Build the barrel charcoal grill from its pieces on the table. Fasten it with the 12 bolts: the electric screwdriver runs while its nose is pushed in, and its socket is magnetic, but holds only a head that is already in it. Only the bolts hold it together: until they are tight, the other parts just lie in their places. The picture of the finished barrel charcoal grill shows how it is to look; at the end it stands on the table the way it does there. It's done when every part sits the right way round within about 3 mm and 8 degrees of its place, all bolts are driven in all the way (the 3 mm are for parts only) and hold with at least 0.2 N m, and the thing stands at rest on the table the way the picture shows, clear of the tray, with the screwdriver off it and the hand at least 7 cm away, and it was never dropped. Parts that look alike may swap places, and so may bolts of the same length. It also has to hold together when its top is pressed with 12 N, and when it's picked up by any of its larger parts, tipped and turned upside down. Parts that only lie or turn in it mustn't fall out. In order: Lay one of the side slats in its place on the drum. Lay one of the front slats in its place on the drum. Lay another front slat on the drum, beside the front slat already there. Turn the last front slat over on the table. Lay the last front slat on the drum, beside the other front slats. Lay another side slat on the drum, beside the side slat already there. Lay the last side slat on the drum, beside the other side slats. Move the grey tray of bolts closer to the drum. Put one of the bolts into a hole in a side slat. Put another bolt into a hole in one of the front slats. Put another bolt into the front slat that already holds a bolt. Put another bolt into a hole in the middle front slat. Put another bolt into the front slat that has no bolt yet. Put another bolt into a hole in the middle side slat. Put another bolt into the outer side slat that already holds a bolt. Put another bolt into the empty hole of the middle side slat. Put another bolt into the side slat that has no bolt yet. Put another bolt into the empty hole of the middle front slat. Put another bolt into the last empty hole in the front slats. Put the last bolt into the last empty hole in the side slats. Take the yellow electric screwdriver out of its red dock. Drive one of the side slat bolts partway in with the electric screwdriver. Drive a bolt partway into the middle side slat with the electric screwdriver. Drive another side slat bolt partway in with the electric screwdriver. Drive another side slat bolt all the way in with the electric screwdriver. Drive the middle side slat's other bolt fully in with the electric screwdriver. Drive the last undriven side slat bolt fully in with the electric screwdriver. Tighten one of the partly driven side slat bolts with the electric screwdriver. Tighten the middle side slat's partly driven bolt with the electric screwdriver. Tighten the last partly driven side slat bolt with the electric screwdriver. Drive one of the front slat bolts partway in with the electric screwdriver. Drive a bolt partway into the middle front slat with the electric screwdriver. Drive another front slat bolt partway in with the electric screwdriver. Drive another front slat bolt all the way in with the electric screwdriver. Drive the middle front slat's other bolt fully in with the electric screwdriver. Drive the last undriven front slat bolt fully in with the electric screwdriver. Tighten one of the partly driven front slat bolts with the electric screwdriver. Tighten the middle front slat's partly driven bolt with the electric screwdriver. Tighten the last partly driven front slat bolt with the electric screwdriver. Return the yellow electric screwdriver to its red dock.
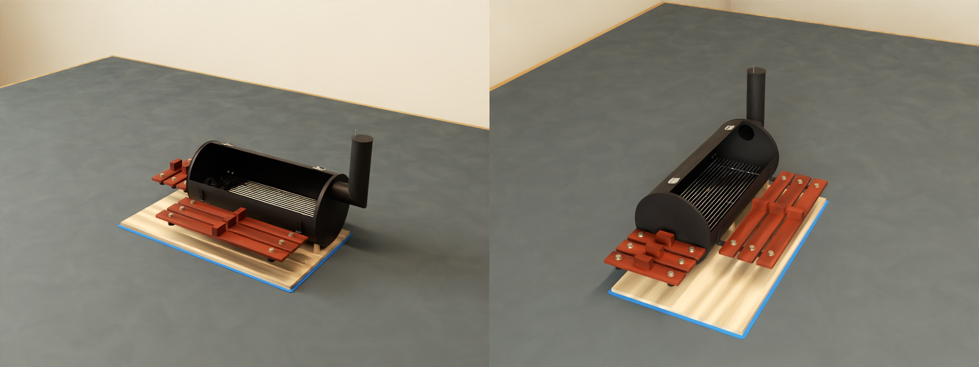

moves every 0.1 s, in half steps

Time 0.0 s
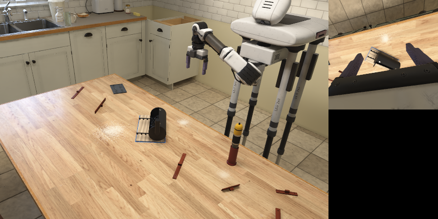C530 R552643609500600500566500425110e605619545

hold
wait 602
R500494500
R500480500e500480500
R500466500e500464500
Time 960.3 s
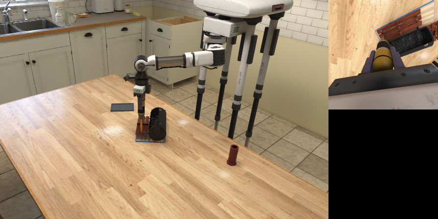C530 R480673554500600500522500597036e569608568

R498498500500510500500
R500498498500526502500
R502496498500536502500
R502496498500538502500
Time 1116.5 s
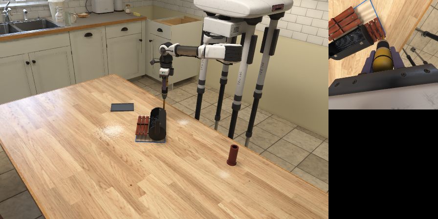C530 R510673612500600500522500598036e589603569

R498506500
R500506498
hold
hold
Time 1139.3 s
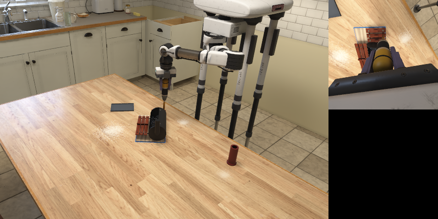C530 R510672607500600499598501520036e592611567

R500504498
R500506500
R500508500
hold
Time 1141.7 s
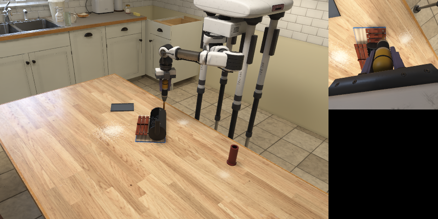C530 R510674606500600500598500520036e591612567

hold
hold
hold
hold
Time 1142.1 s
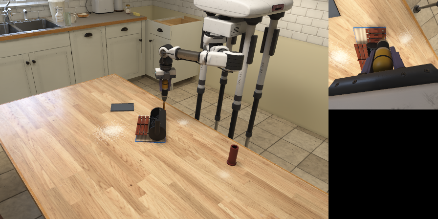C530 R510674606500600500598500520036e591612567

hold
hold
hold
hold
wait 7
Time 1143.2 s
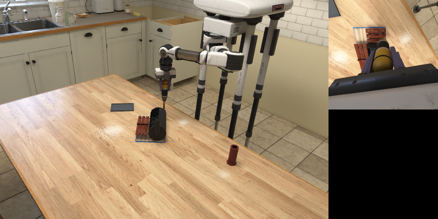C530 R510674606500600500598500520036e591612567

hold
hold
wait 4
R500502500
R500490500
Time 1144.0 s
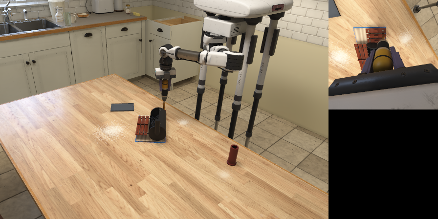C530 R510673606500600500598500520036e591612567

R500480500
R502478500
R503478495
R508480485
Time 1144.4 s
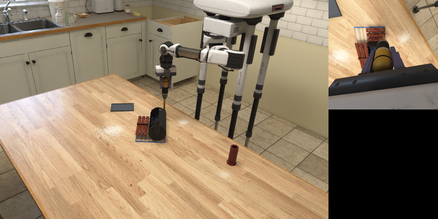C530 R511670606500600500598500520036e592610568

R512486474
R513498476
R510508484
hold
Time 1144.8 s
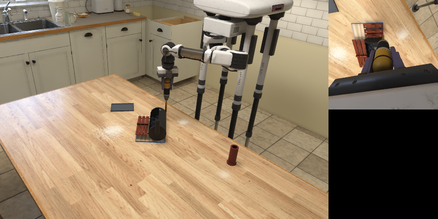C530 R513670601500600500598500520036e597611568

R502500498
hold
R500498500
hold
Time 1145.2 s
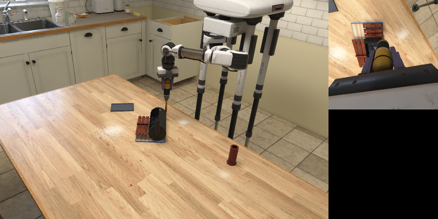C530 R513670601500600500598500520036e597611568

hold
hold
hold
hold
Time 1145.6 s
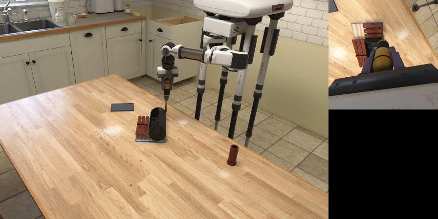C530 R513670601500600500598500520036e597611568

hold
hold
hold
hold
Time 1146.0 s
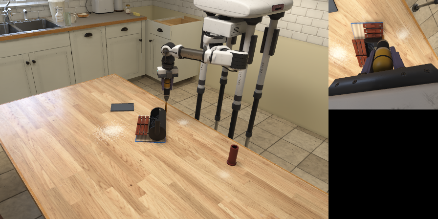C530 R513670601500600500598500520036e597611568

hold
hold
hold
hold
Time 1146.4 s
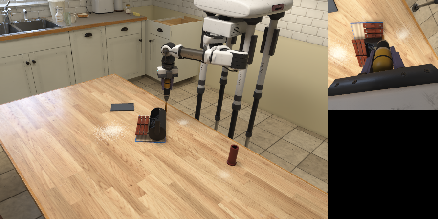C530 R513670601500600500598500520036e597611568

hold
hold
hold
hold
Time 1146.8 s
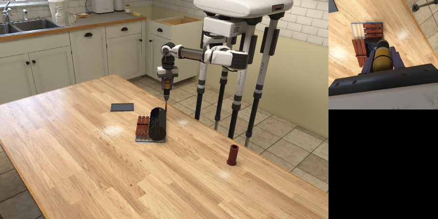C530 R513670601500600500598500520036e597611568

hold
hold
hold
hold
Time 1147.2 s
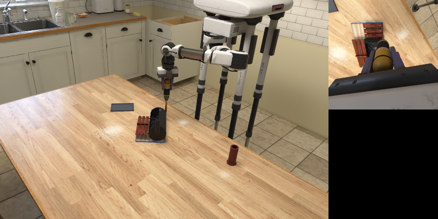C530 R513670601500600500598500520036e597611568

hold
hold
hold
hold
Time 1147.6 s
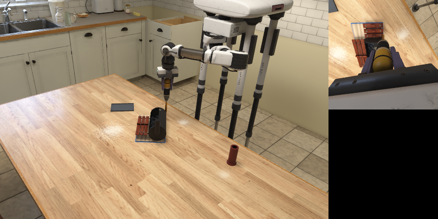C530 R513670601500600500598500520036e597611568

hold
hold
hold
hold
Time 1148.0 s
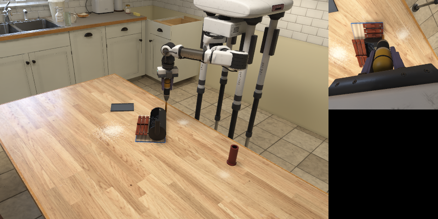C530 R513670601500600500598500520036e597611568

hold
hold
hold
hold
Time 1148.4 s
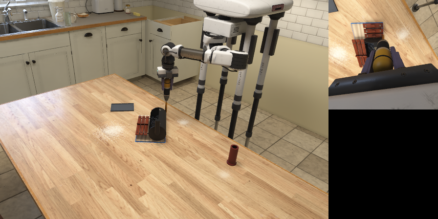C530 R513670601500600500598500520036e597611568

hold
hold
hold
hold
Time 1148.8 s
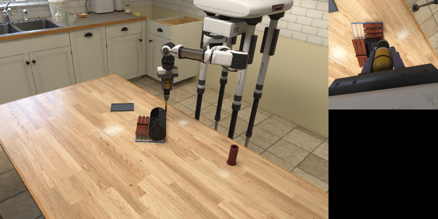C530 R513670601500600500598500520036e597611568

hold
hold
hold
hold
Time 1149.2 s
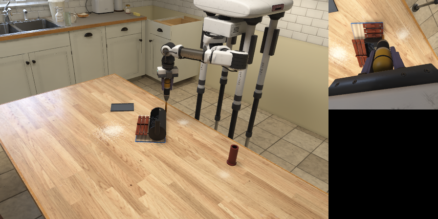C530 R513670601500600500598500520036e597611568

hold
hold
hold
hold
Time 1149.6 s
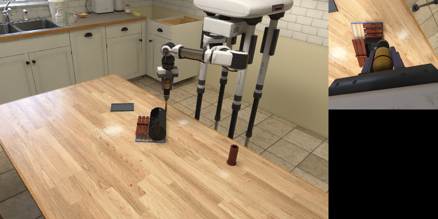C530 R513670601500600500598500520036e597611568

hold
R496498499
R490500499
R486502500
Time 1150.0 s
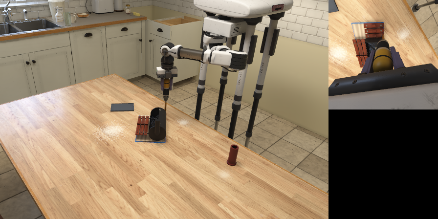C530 R512670601500600500598500520036e596611568

R486502500
R490502499
R496502501
R500502500
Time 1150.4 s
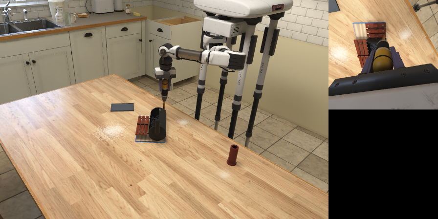C530 R510671601500600500598500520036e594611568

hold
R500500498
hold
hold
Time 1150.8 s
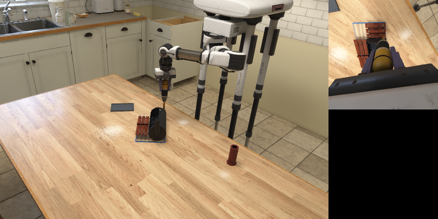C530 R510671601500600501598500520036e594612567

hold
R502498500
R502498502
hold
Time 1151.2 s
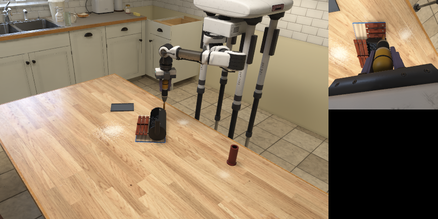C530 R510671601500600500598500520036e594612568

R498498502
hold
R498498500500496500500
R500498500500482500500
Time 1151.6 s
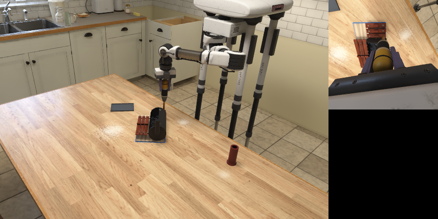C530 R510671601500600500598500522036e594611567

R500500500500468500500
R502500500500462500500
R502500500500462500500
R500498500500462502500
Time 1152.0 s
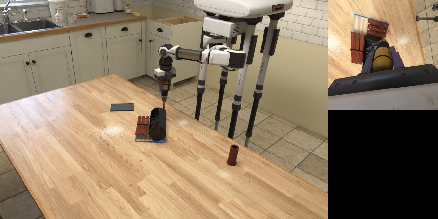C530 R510672601500600500588500548036e594610568

R500498500500462500500
R500498500500460500500
R500498500500460500500
R502498500500462500500e502498500
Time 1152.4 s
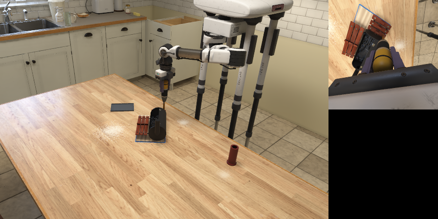C530 R510672601500600500570500571036e594608568

R500498500500462500500
R500498502500462502500
R500498502500462500500
R500498502500462500500
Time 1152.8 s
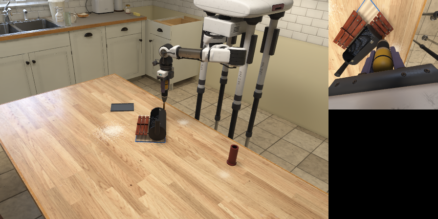C530 R510672601500600499547500588036e594607568

R500498500502462500500
R500498500502462502500
R500498500502466502500
R500496500500480500500
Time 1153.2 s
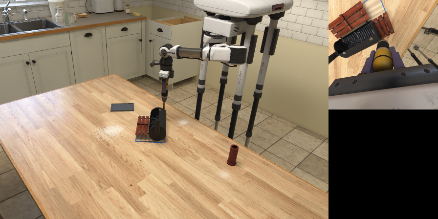C530 R510672601500600500523500597036e594605569

R500496500500492500500
hold
hold
R500498498
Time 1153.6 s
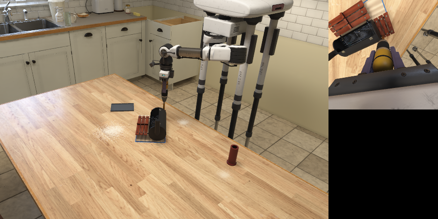C530 R510672601500600500522500598036e594604569

R500500498
R500500500
hold
R500500500
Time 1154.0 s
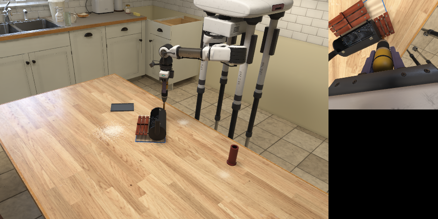C530 R510672601500600500522500598036e594604569

hold
hold
hold
hold
